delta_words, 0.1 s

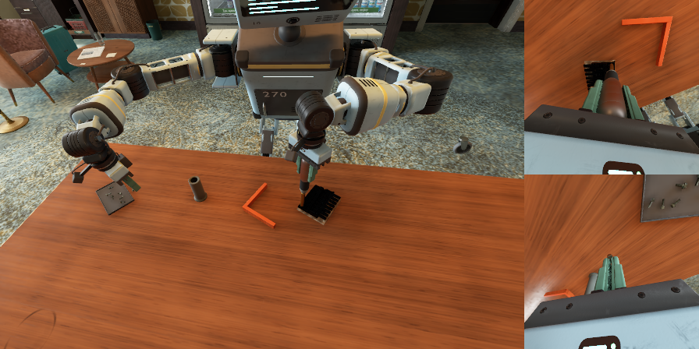R -446 599 504, 19 98 7, -74 9 67, 3. L 99 532 475, -1 100 0, -61 0 79, 34. Base. Camera 717, -4 74 67, 100 5 0

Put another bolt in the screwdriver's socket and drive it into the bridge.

R right 47 up 14 near 6 tipnear 2 ccw 15 tipright 6 close 3 L down 5 tipaway 0 close 34 B500500500
